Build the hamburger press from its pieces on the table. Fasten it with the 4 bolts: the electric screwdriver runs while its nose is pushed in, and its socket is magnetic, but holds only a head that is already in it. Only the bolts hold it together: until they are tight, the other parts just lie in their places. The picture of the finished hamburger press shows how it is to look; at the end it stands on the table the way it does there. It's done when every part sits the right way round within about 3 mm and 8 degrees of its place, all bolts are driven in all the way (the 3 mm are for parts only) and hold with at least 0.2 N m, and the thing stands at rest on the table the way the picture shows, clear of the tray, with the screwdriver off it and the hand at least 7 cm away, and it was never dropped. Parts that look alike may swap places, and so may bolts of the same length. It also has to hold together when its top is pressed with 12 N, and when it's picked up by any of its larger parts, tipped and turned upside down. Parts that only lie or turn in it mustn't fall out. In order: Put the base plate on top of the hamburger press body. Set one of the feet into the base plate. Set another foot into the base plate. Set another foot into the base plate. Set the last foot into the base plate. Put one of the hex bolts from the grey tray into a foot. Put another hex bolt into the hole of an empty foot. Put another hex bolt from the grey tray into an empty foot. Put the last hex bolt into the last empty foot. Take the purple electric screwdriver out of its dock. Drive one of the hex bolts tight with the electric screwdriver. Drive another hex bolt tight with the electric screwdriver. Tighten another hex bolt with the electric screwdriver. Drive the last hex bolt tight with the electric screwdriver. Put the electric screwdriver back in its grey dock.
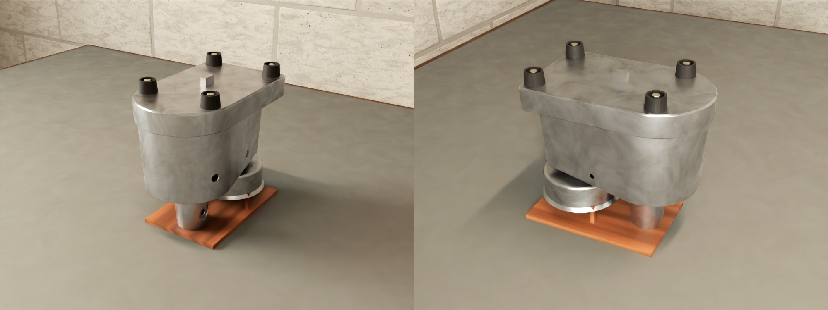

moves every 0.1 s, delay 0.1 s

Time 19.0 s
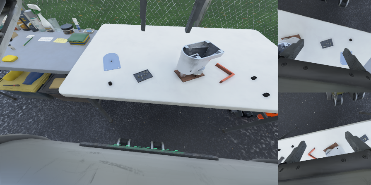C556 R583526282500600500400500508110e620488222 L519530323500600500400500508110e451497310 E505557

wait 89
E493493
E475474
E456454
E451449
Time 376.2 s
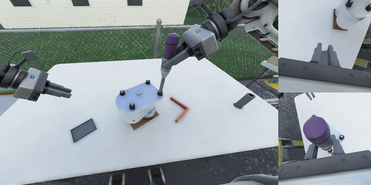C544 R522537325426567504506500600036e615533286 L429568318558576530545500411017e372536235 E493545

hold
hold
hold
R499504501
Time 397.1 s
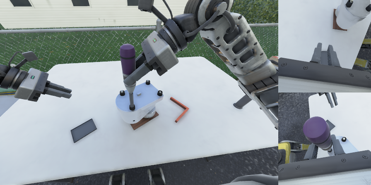C544 R491538306426567491488500599036e591542305 L429568318558576530545500411017e372536235 E493545

hold
hold
hold
hold
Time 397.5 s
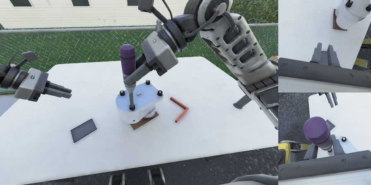C544 R491539306426567491488500599036e592542305 L429568318558576530545500411017e372536235 E493545

hold
hold
R499504501
hold
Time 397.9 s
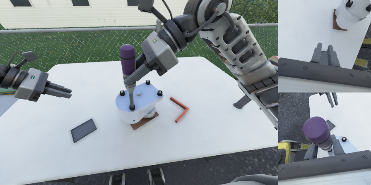C544 R491539305426567491488500599036e591542305 L429568318558576530545500411017e372536235 E493545

hold
hold
R499504500
hold
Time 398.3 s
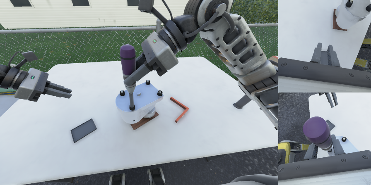C544 R491539306426567491488500599036e592542305 L429568318558576530545500411017e372536235 E493545

hold
hold
hold
hold
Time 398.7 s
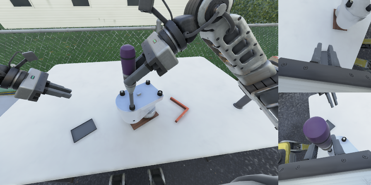C544 R491539306426566491488500599036e592542305 L429568318558576530545500411017e372536235 E493545

Re494511501
hold
hold
hold
